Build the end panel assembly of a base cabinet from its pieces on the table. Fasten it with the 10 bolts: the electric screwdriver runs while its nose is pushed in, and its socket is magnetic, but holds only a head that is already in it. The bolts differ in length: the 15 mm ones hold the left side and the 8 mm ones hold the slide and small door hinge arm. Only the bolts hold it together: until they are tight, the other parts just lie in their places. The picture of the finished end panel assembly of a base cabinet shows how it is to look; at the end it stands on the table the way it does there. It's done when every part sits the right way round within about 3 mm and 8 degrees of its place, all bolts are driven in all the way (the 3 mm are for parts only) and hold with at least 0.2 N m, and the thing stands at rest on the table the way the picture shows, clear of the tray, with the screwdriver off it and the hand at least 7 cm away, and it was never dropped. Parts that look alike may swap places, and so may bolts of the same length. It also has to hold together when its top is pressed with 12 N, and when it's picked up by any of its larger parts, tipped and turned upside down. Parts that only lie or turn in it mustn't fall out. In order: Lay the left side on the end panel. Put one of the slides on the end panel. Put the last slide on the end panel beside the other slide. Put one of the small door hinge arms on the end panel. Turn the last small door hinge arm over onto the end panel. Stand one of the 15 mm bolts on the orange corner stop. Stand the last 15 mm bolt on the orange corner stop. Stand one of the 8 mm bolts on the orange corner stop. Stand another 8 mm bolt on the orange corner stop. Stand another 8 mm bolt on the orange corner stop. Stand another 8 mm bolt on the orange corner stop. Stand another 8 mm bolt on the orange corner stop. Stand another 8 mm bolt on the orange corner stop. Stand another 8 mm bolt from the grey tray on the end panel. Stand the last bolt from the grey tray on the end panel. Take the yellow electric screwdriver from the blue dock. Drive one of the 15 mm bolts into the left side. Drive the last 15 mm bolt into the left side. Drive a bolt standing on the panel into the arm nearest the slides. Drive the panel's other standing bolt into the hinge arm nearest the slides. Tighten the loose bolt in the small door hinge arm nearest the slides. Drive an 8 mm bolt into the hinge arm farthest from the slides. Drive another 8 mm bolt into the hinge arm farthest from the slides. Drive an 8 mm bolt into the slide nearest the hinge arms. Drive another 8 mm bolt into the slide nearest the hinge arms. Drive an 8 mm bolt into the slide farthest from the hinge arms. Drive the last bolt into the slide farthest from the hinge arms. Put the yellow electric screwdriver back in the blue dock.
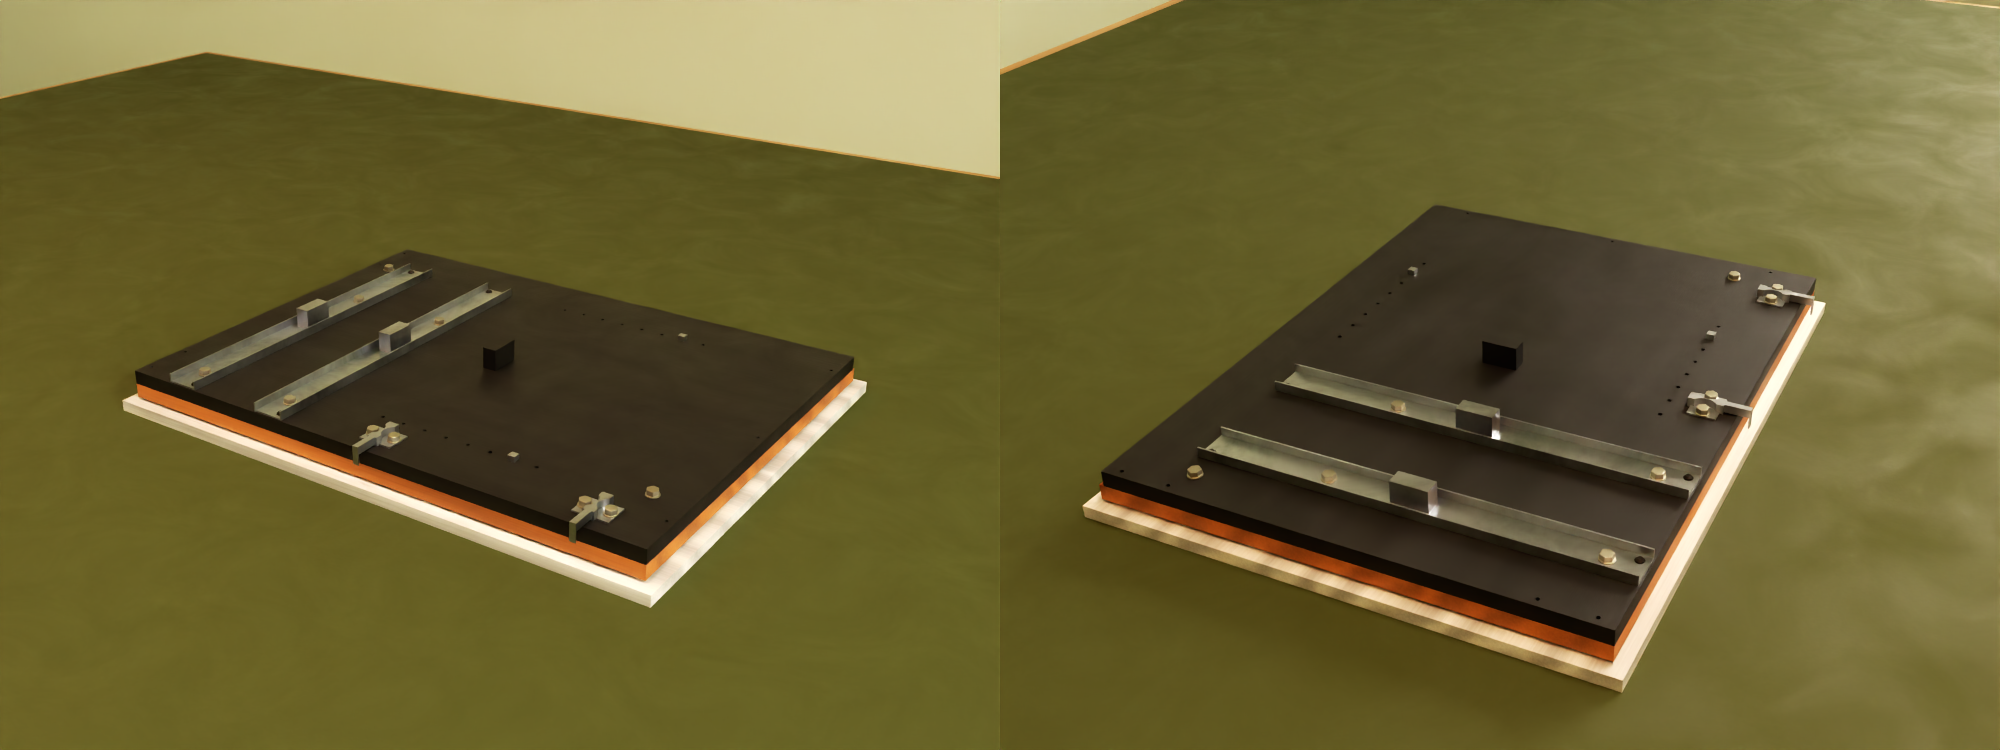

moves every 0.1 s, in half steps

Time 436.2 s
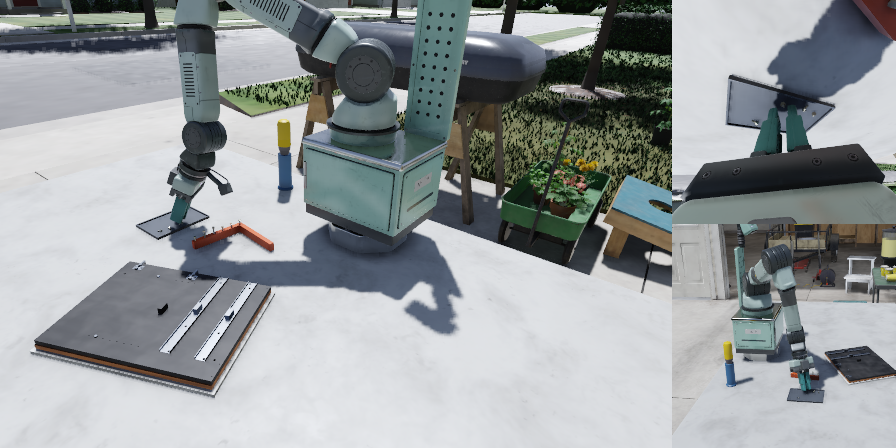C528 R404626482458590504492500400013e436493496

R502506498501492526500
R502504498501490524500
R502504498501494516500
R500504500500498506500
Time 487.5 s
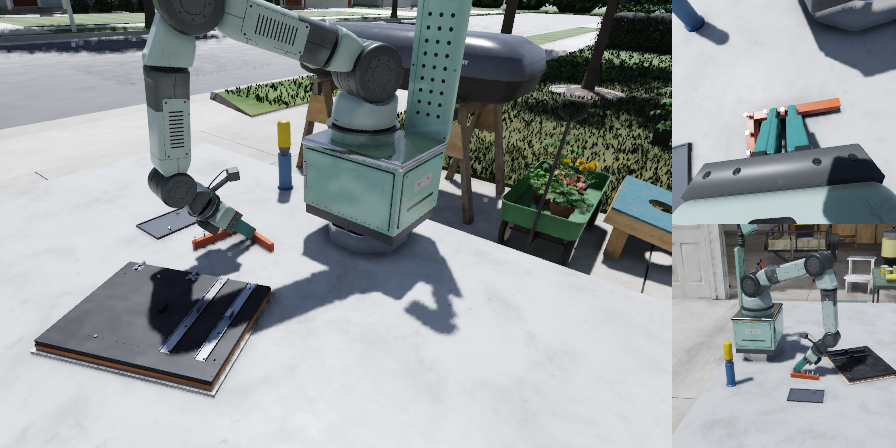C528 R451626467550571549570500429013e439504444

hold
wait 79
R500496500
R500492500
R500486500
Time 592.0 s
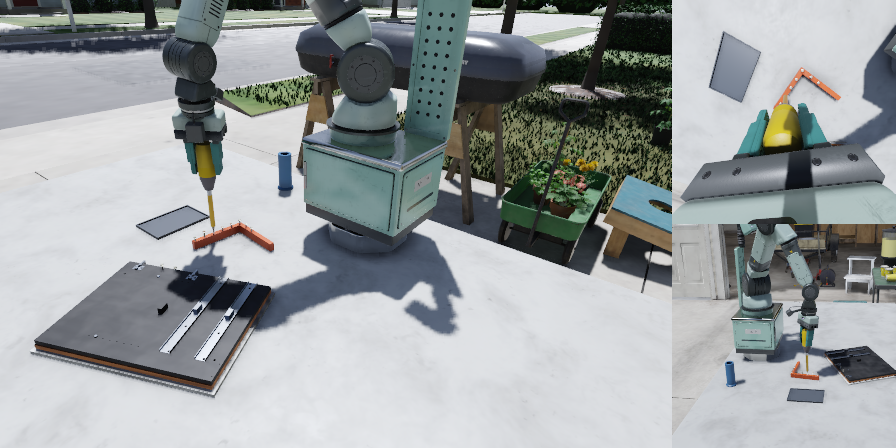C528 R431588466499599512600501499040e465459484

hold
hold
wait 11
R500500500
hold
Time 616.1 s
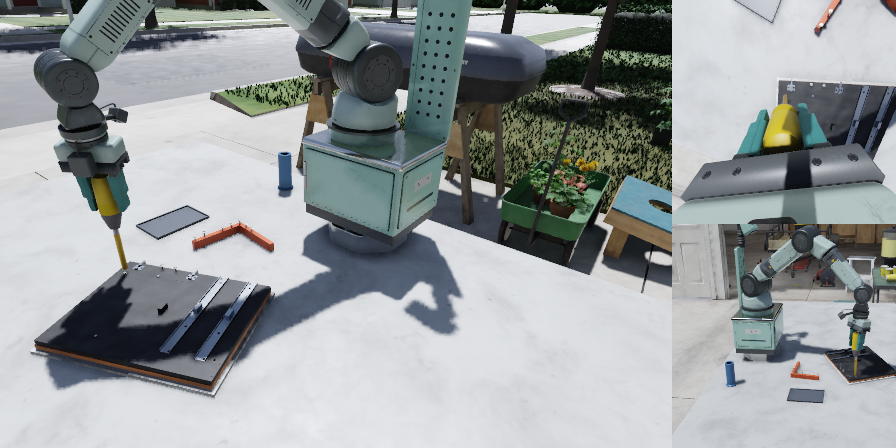C528 R398589425500599513600500498040e450479452

R519462523502506500500
R532466541500508500500
R541472560500512500500
R551480572500514498500
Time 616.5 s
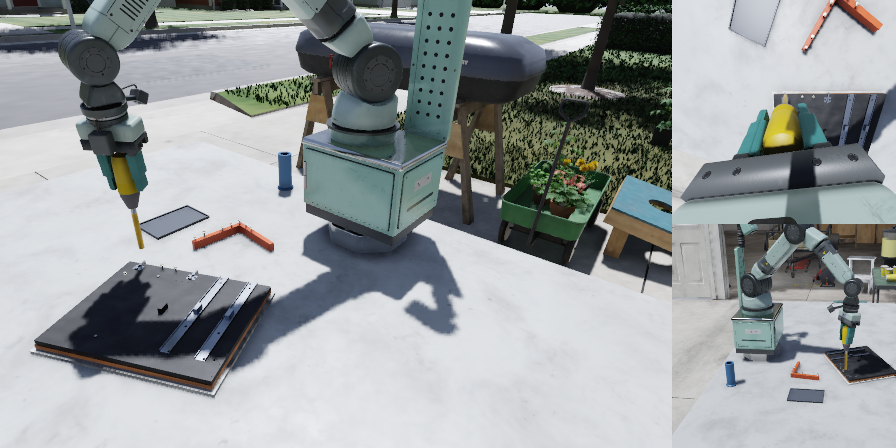C528 R405582435501599514600500491040e456471457

R559486579500514498500
R561496579502514500500
R563502579502516500500
R557506569500514498500
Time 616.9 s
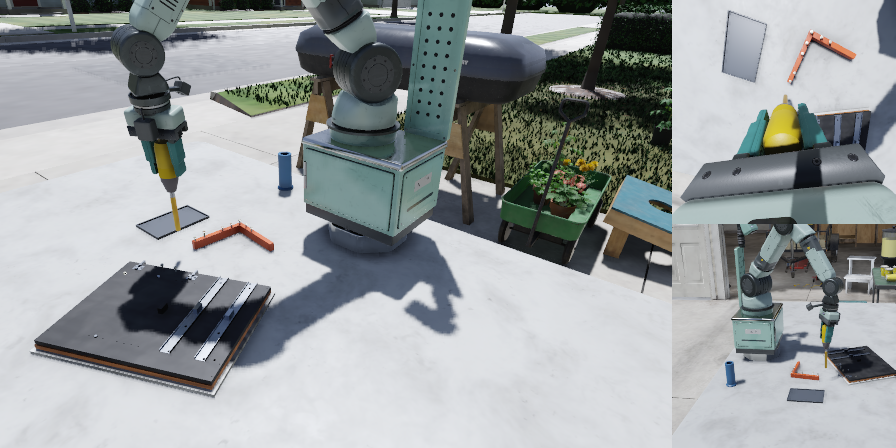C528 R419582452503599514598500479040e464462464

R548506556500512498500
R534506540502508500500
R523504525502504500500
R511502513
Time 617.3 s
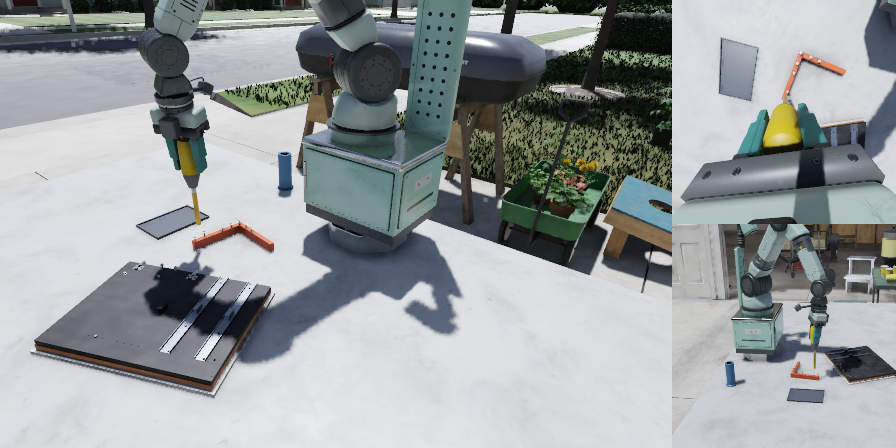C528 R426584460504599514597500475040e468459468

R504500504500502500500
hold
hold
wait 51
R502504502
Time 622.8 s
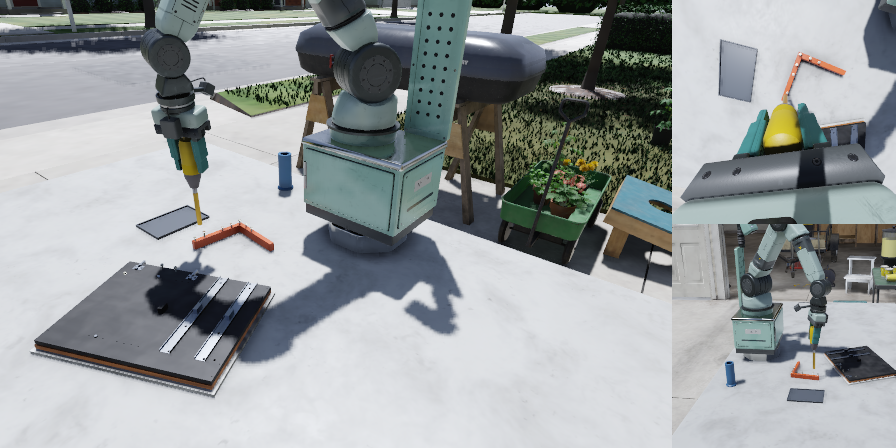C528 R426584460504599514597500474040e468459468

R506514504
R508522504498502500500
R506516504
hold
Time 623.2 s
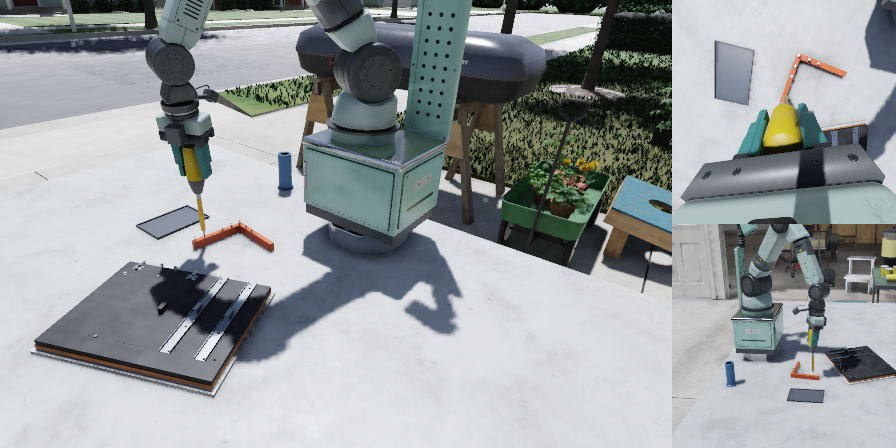C528 R427588461504599513596500473040e466460468

hold
hold
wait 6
R500498502500500498500
R498498504498500498500
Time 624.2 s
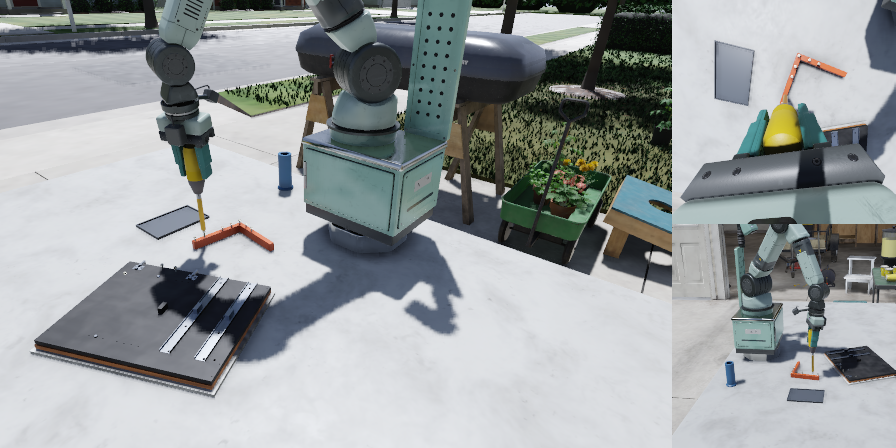C528 R427588461505599513596499473040e465460468

R496498502496500498500
hold
hold
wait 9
R500500500
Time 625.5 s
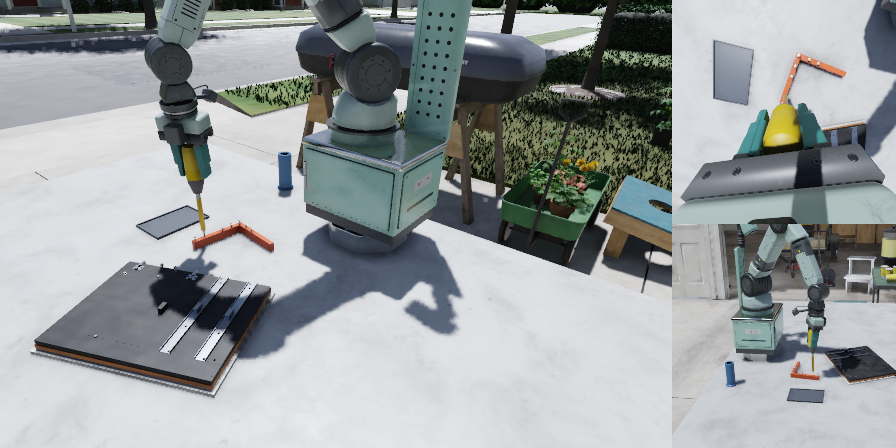C528 R426588461505599512596498473040e465461469

hold
R500500500
hold
R500500500
hold
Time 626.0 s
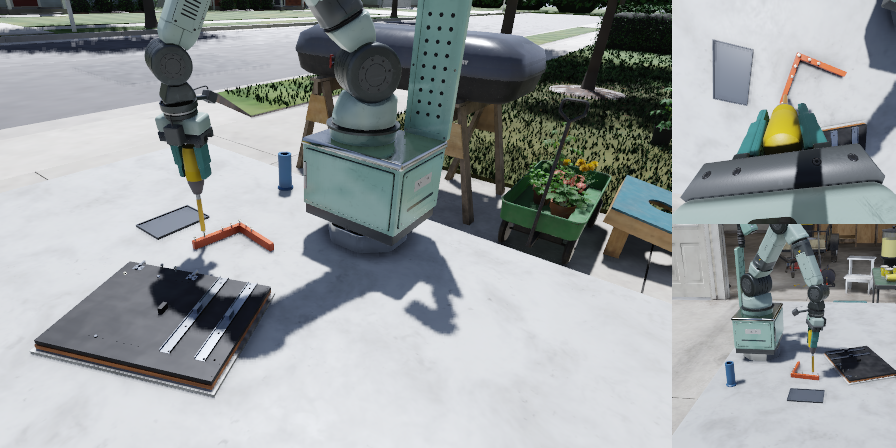C528 R426588461505599512596498473040e464461469

hold
R500500500
hold
R500498500
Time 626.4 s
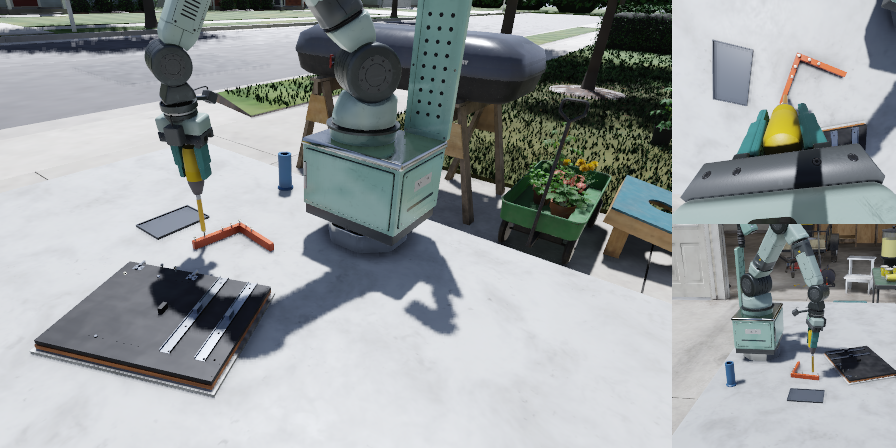C528 R426588461506599512596498473040e464461469

hold
hold
hold
hold
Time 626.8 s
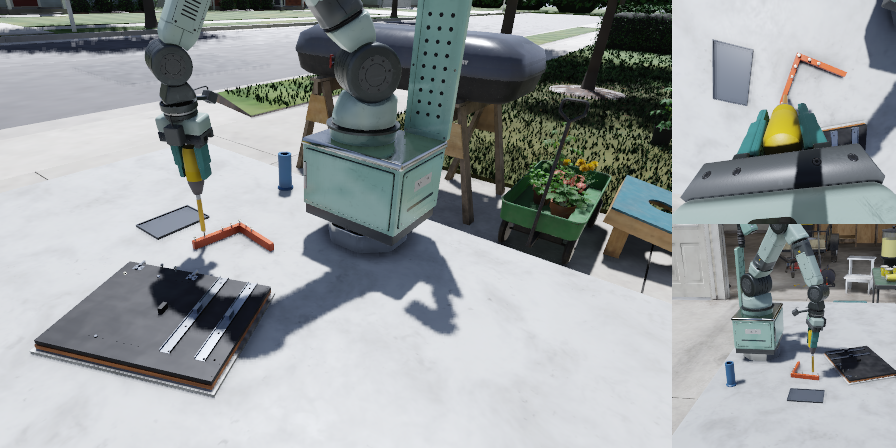C528 R426588461505599512596498473040e464461469

hold
hold
R500496500
R500494500
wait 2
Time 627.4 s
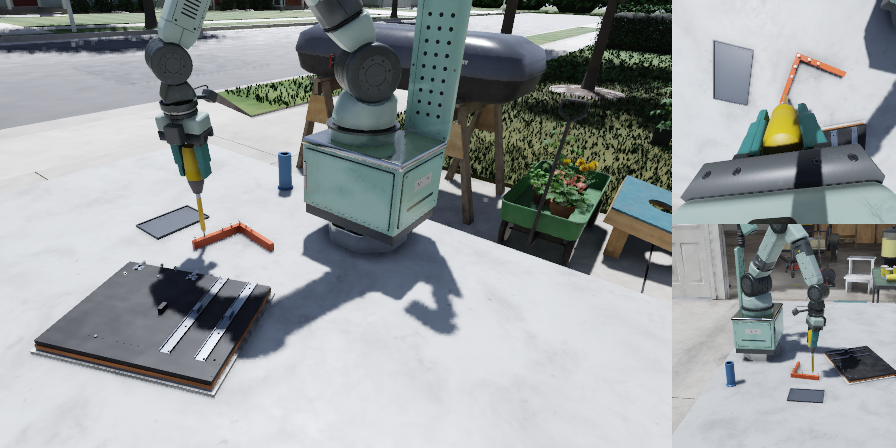C528 R426588461506599512596498473040e465461469

hold
hold
hold
hold
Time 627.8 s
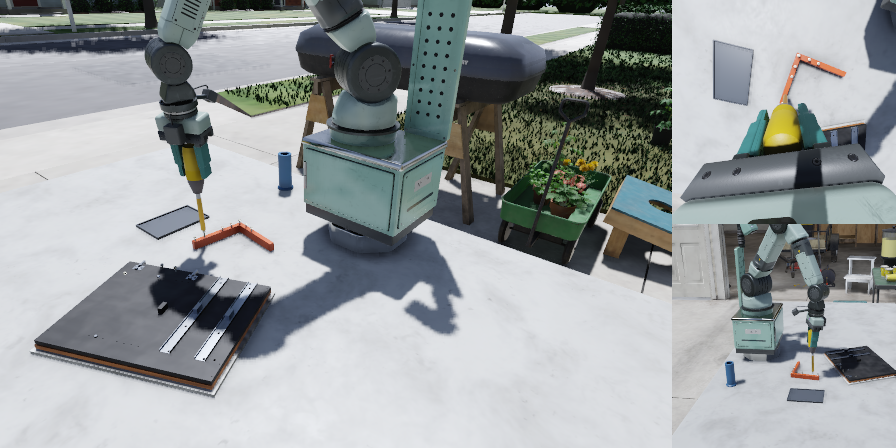C528 R426588461505599512596498473040e465461469

R500498498
R502498498502502502500
R504498498504502502500
R502498498
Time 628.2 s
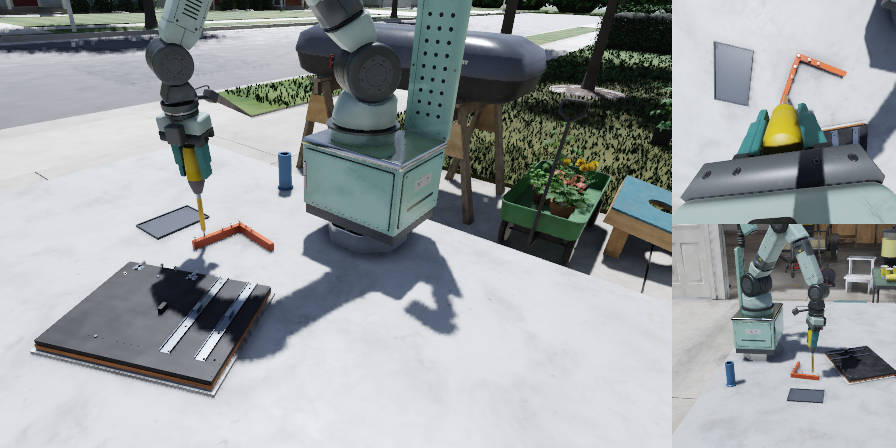C528 R427588461505599513596499472040e465460468

hold
hold
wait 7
R500498496502500500500
R500498494504500500500
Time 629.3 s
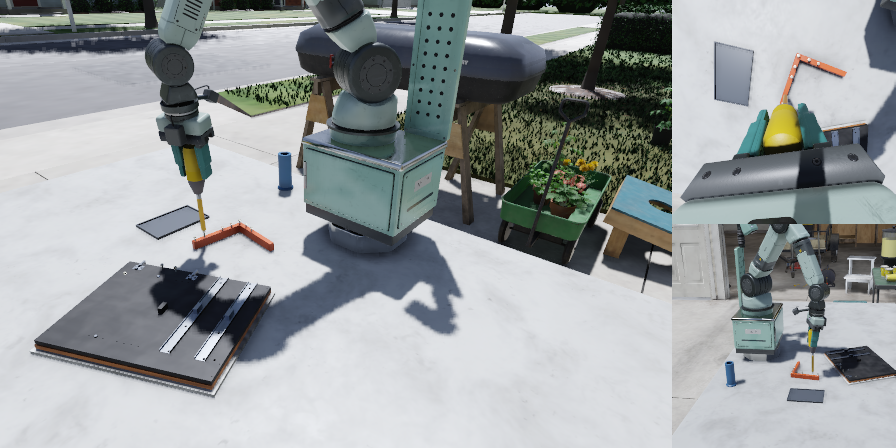C528 R427588461505599513596499472040e465461467

hold
hold
hold
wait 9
R500500500
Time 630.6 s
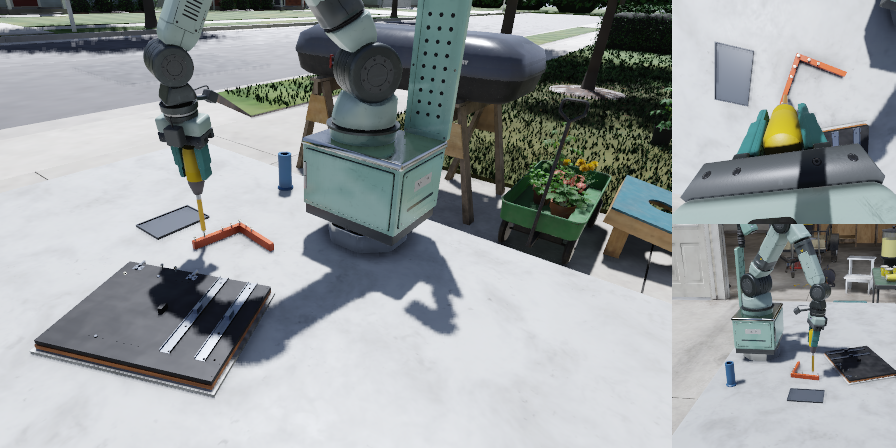C528 R427588460505599515596500472040e465461466

hold
R500500500
hold
R500500500
hold
R500500500
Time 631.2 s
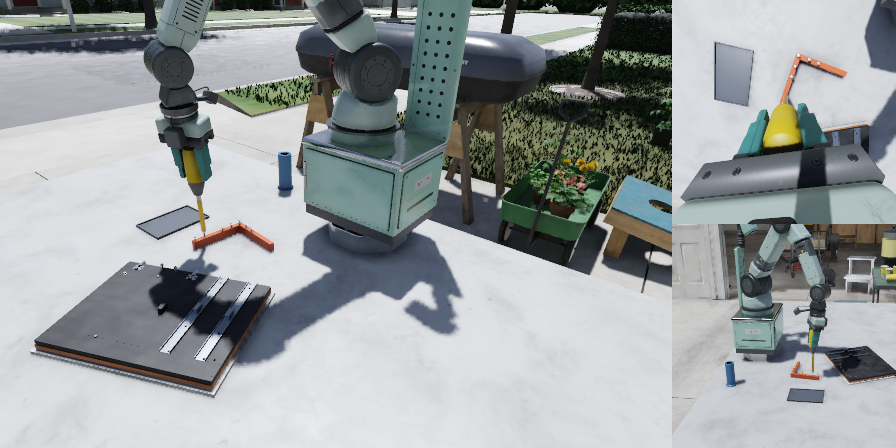C528 R427588460505599515596500472040e465461466

hold
hold
R500500500
hold
